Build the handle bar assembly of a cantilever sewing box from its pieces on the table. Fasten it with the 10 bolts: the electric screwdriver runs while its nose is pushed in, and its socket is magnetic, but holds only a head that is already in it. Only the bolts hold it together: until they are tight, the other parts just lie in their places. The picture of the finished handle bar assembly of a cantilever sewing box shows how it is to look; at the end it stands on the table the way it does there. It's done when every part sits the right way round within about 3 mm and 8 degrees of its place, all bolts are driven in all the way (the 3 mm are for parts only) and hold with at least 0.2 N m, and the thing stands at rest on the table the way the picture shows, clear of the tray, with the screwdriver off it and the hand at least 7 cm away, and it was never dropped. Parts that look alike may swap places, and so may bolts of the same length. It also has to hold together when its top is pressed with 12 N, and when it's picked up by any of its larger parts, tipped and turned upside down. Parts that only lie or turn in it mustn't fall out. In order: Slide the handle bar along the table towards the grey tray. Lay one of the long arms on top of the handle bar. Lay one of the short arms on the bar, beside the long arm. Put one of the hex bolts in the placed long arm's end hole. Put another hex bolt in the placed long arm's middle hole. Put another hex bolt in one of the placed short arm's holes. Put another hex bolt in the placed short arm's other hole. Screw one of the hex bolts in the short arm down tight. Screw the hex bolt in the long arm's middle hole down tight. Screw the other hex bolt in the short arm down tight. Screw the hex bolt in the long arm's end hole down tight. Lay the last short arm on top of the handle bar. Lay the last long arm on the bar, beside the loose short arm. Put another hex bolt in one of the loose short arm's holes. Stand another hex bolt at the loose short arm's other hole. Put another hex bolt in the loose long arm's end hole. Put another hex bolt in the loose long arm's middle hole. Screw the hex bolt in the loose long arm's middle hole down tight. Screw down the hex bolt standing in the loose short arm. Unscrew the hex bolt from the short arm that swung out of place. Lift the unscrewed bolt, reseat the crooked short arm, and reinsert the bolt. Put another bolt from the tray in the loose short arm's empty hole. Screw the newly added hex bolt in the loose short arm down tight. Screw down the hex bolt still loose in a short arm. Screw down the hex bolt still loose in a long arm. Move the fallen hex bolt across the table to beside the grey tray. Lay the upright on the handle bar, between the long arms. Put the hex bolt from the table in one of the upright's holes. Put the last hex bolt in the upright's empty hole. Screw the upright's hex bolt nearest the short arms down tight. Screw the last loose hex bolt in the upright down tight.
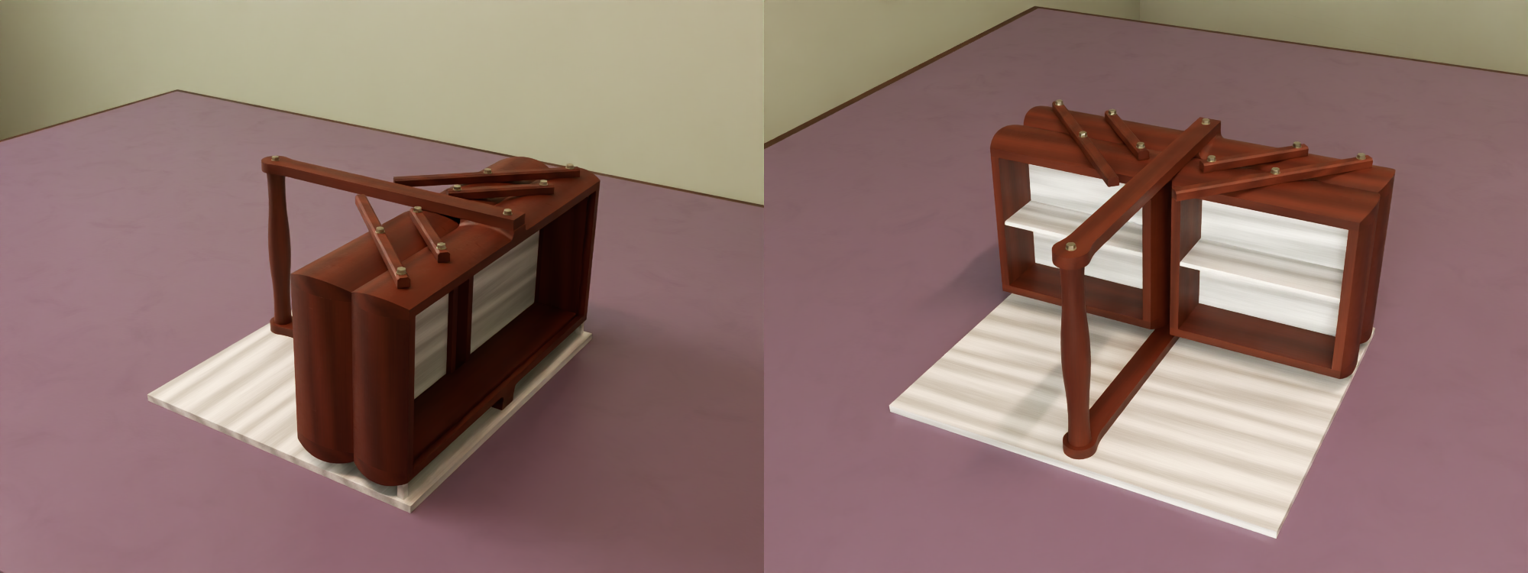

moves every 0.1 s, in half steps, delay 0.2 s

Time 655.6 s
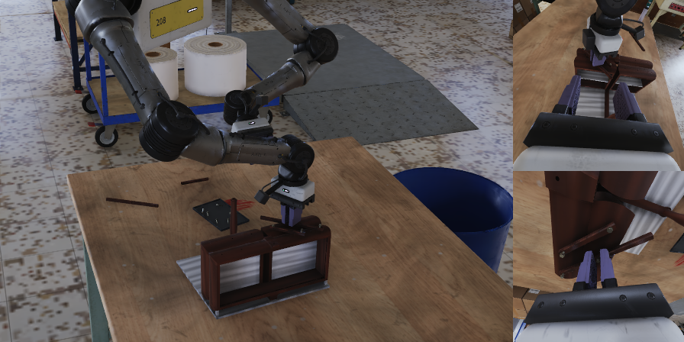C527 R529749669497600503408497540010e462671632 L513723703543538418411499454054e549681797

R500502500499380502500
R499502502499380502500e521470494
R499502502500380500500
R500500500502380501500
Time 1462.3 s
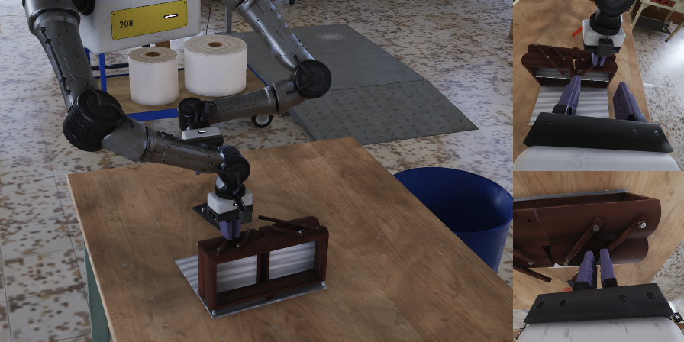C527 R492749649497600497438496421010e424664628 L480723687535537414407500463054e542687750

R502498501500382500500
R500500500502402501500
R500500500502446501500
hold
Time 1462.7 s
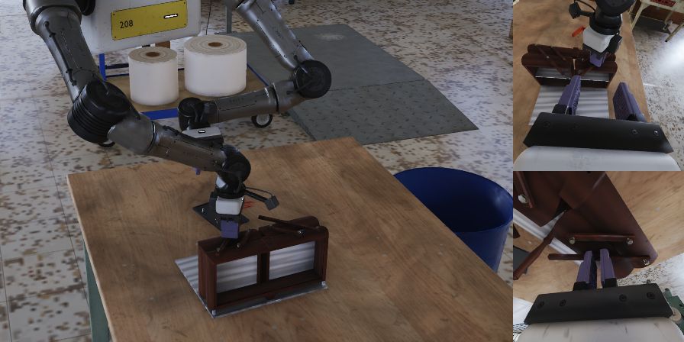C527 R493748648500600496516496401007e427659627 L480722687535537414407500463054e542687750

hold
hold
hold
hold
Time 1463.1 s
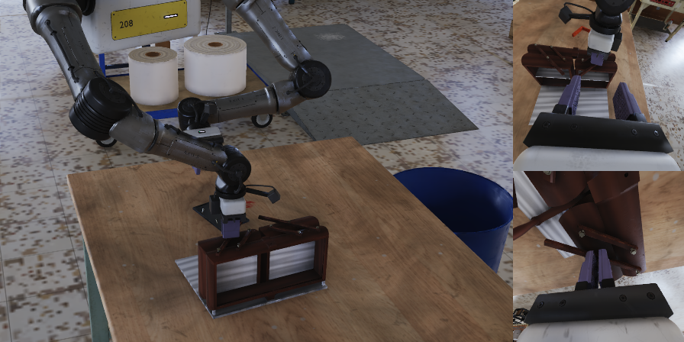C527 R493748648500600496524496403006e428658627 L480722687535537414407500463054e542687750

hold
hold
hold
hold
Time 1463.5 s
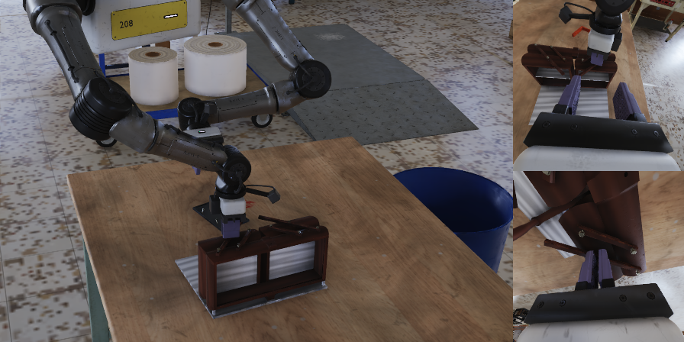C527 R493748648500600496523496403006e428658627 L480722687535537414407500463054e542687750

R499500502500504500500
R499500502500540500500
R500502500500586500500
R500502500500612500500e488520505
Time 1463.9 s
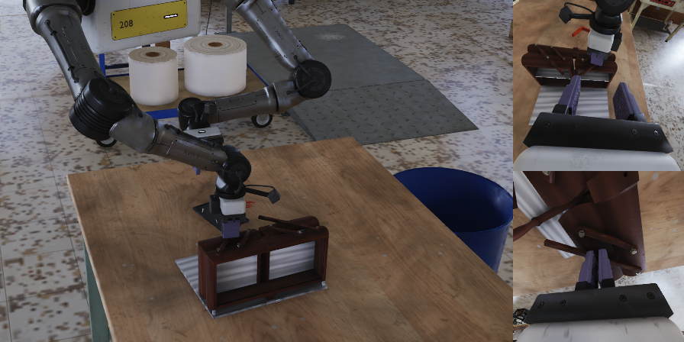C527 R493748648500600496519496402006e427659627 L480722687535537414407500463054e542687750

R499502502501620498500
R499502502501622498500
R500502503500620500500
R500502503500620500500e488524511
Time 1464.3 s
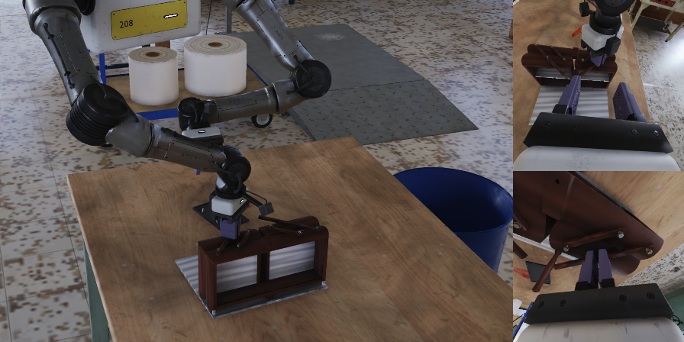C527 R492748649498600497432496427006e423664628 L480722687535537414407500463054e542687750

R500502503500620500500
R500504503503620500500
R500504503501620498500
R500504503501620498500
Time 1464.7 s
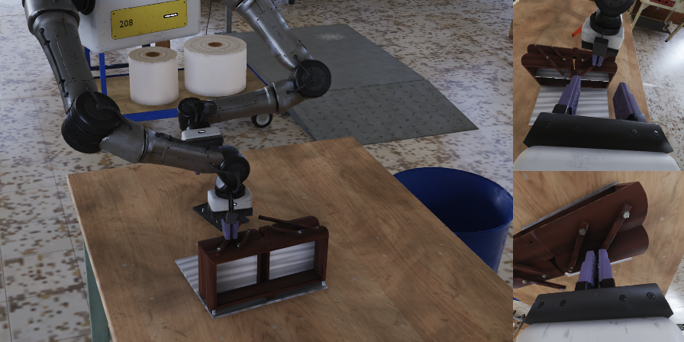C527 R492748651496600500400496496006e420670631 L480722687535537414407500463054e542687750

R502504504501622498500e487530515
R503502503501622498500
R503502503501620498500
R504502501501620498500
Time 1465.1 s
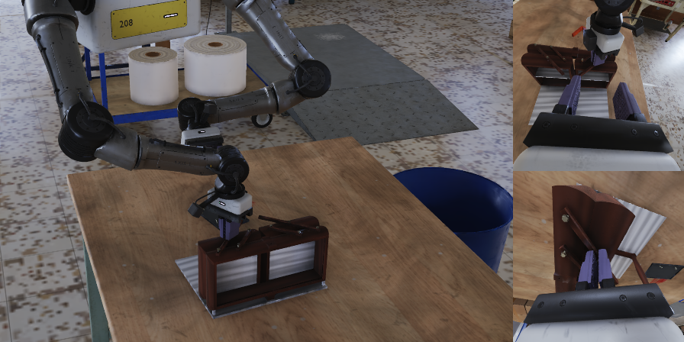C527 R493748652498600503435496576006e417676634 L480723687535537414407500463054e542687750

R504502501500620500500
R504502501498620499500e490530526
R504502501500620497500
R506502500500620497500
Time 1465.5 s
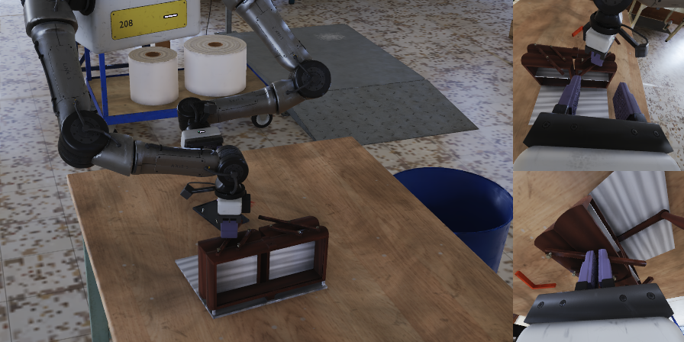C527 R494748652500600504518496598006e415683639 L480723687535537414407500463054e542687750

R504502498500620500500
R504502498498620499500e492530533
R503502497500620497500
R503502497500620497500
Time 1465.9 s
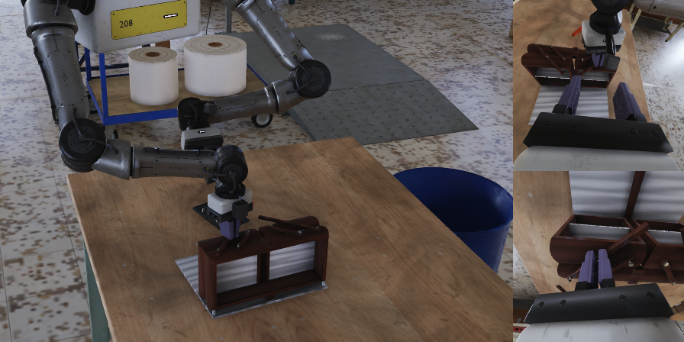C527 R495749650503600502588497548006e413690646 L480723688535537414407500463054e542687750

R503502497498620499500
R503502497500622500500e501528544
R503502497500622500500
R503502497498620499500
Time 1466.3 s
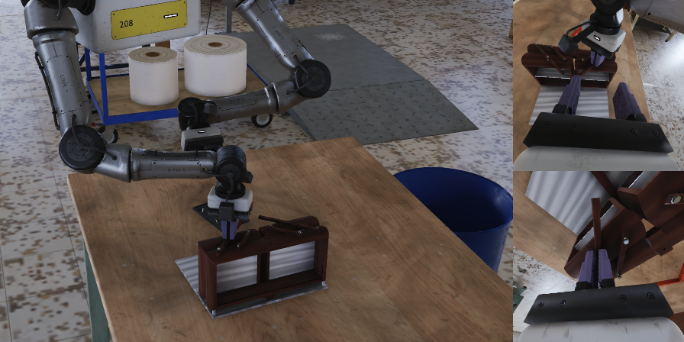C527 R495749649504600498592496461006e412697656 L480723688535537414407500463054e542687750

R501502498498614499514
R501502498500540500504e501506514
R501500498500446500500
R500500497498394499500
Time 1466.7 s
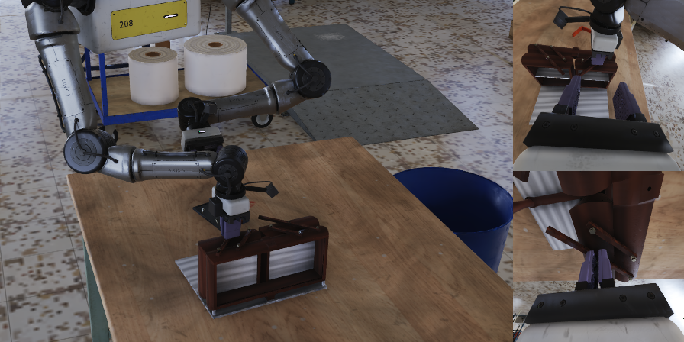C527 R493749648501600497539496408006e413701664 L480723688535537414407500463054e542687750

R498500499500382500500
R498500499500382500500e498470448
R500500500500382500500
R498498499500382500500
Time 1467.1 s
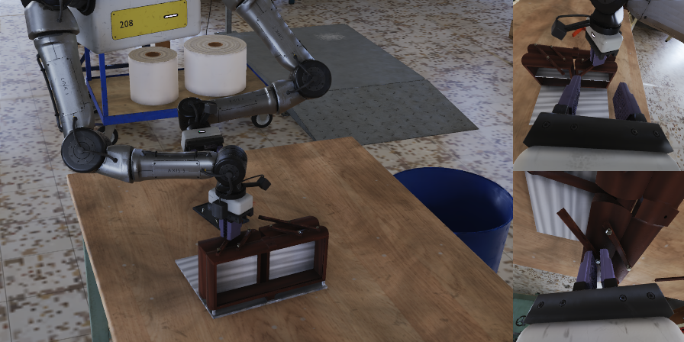C527 R495749649504600498594496467010e412695654 L480723688535537414407500463054e542687750

R499498502502382501500
R500500500502382501500e507464458
R498500499500382500500
R498498499500382500500
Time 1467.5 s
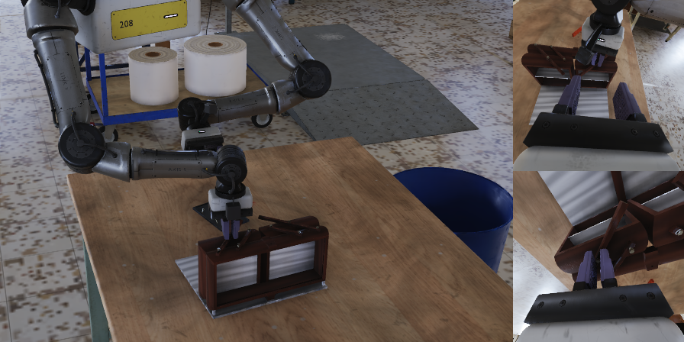C527 R496748650504600501590496543010e413689645 L480723687535537414407500463054e542687750

R500500503502382501500
R503500500502382501500
R501500498500382500500e512464471
R498498499501382498500
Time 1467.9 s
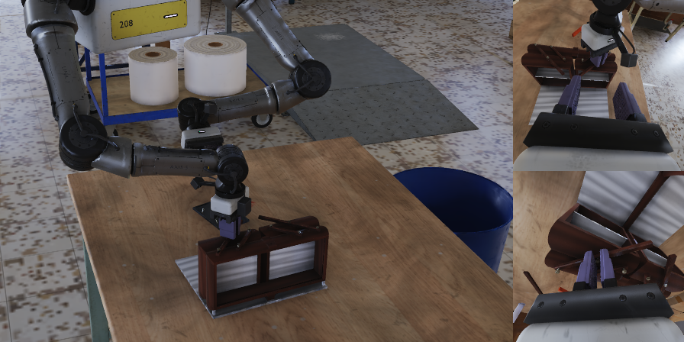C527 R495749652501600504523496597010e415682638 L480723687535537414407500463054e542687750

R498498499502382501500
R500500500500382500500
R503500503500382500500
R500500500500382500500
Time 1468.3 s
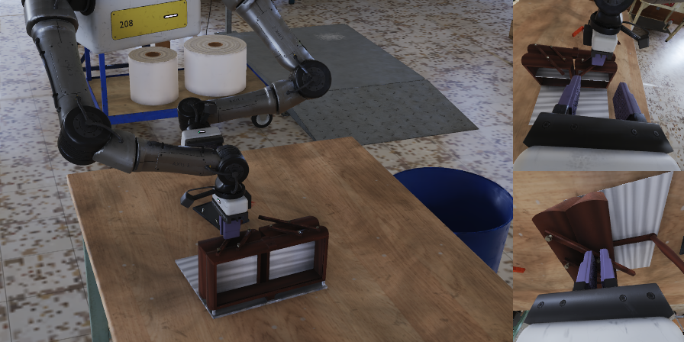C527 R493748652498600503430496572010e418675633 L480722687535537414407500463054e542687750

R501498498500382500500e517466483
R501498498500382500500
R500500500500382500500
R500500500500382500500
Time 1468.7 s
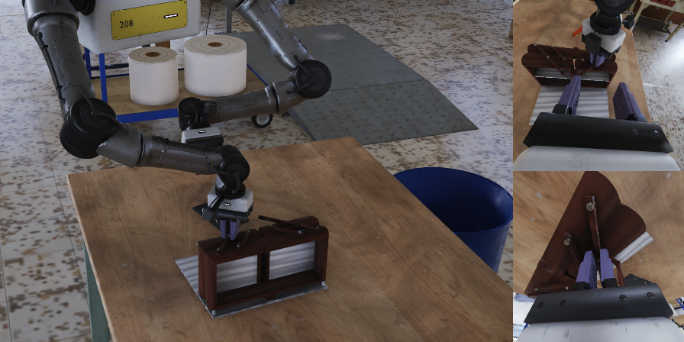C527 R492748651496600500400496491010e421668630 L480722687535537414407500463054e542687750

R500500500500382500500
R500500500500382500500
R500500500500382500490e519470493
R500500500500380500500
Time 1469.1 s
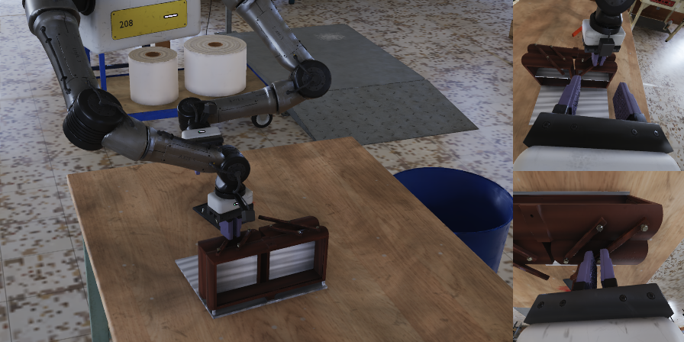C527 R492748649498600497435496424010e424663628 L480722687535537414407500463054e542687750

R501500498500384500500
R500500500500422500500
R500500500500470500500
hold
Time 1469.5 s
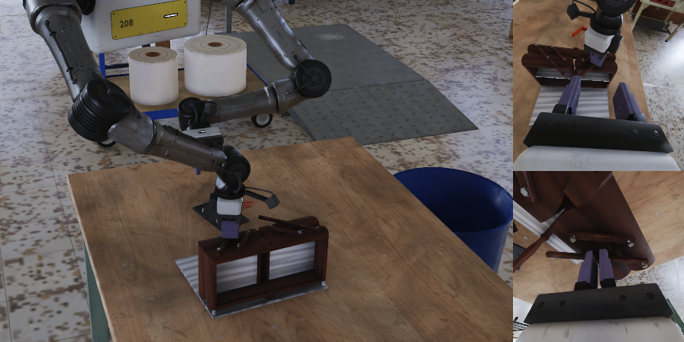C527 R493749648501600496514496401006e428658627 L480723687535537414407500463054e542687750

hold
R500500500500500500500
hold
hold
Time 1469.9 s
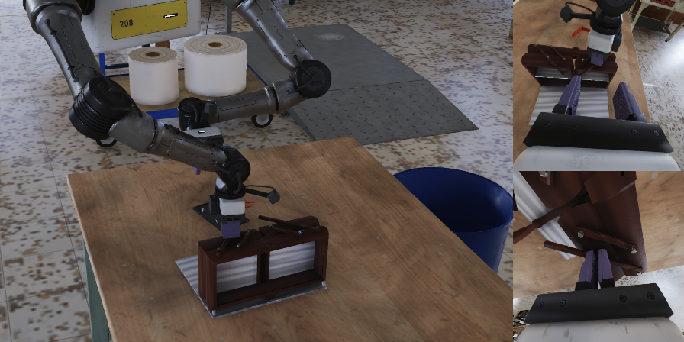C527 R493749648501600496520496402006e428658627 L480723687535537414407500463054e542687750

hold
hold
hold
hold
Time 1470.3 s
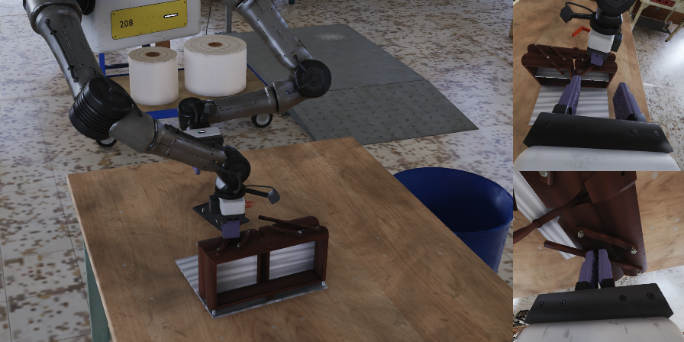C527 R493749648501600496521496402006e428658627 L480723687535537414407500463054e542687750

R500500500500532500500
R500502500500580500500
R499502502500610500500
R499502502500618500500e488520505
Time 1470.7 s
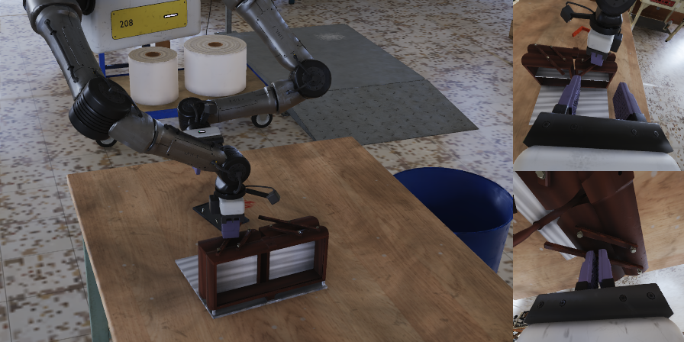C527 R493749648500600496503496400006e426660627 L480722687535537414407500463054e542687750

R500502503502618501500
R500502503502618501500
R500502503500618500500
R500502503501620498500
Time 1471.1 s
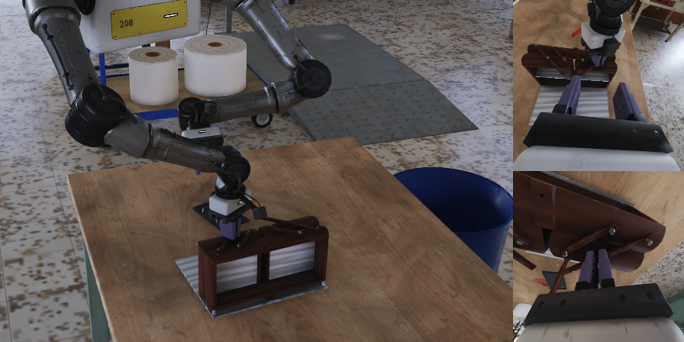C527 R492749650496600498418496443006e423665629 L480722687535537414407500463054e542687750

R500502503501620498500e484526510
R502502504501618498500
R502502504500618500500
R502502504501618498500
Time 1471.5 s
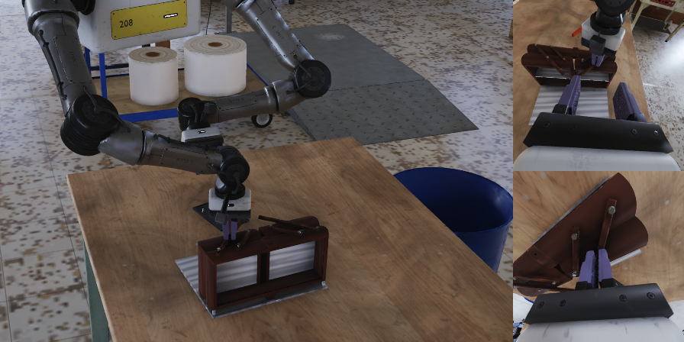C527 R492749651496600501402496518006e420671631 L480723687535537414407500463054e542687750

R503502503501618498500
R503500503501620498500e487530518
R503500503501620498500
R504502501501618498500
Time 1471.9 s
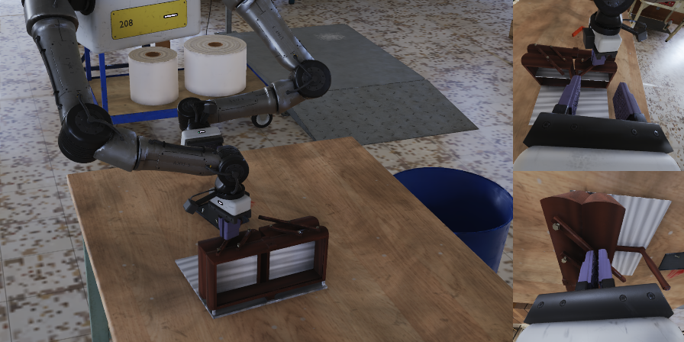C527 R493749652499600504462496592006e417677635 L480723687535537414407500463054e542687750

R504502501498618499500
R504502501498620499500e490530526
R503502500500618497500
R504502498500618497500
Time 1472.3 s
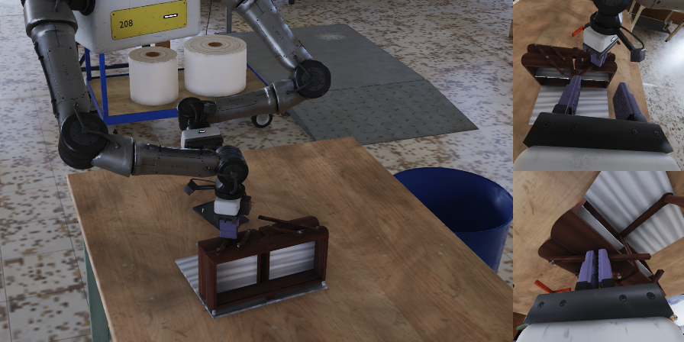C527 R495749651502600503549496587006e414684640 L480723687535537414407500463054e542687750

R504502498500620500500
R503502497500620500500
R503502497498620499500e494528537
R501502498498618499500
